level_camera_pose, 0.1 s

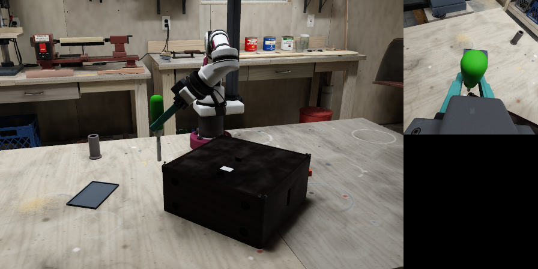R -114 294 889, -69 70 19, 26 -1 97, 29. Camera 553, 0 34 94, 100 0 0
R471574472431570519526499597029

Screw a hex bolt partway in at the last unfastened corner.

R473573472430569519526500597000
